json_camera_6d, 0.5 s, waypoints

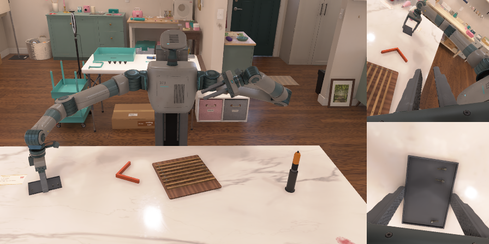R -675 300 1586, -2 89 45, 43 42 -80, 96. L 109 -139 1664, -92 37 15, -31 -90 31, 24. Base. Camera 1775, 3 -89 -45
{"right": {"position": [-0.675, 0.300, 1.586], "rotation": [0.904, -0.174, 0.390, 0.426, 0.420, -0.801], "gripper": 0.096}, "left": {"position": [0.109, -0.139, 1.664], "rotation": [-0.250, -0.242, -0.937, -0.309, -0.898, 0.314], "gripper": 0.024}, "base": [0.000, 0.000, 0.000]}

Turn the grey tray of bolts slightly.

{"right": {"position": [-0.675, 0.298, 1.585], "rotation": [0.904, -0.174, 0.390, 0.426, 0.419, -0.802], "gripper": 0.085}, "left": {"position": [0.109, -0.139, 1.664], "rotation": [-0.249, -0.243, -0.937, -0.307, -0.898, 0.315], "gripper": 0.024}, "base": [0.000, 0.000, 0.000]}
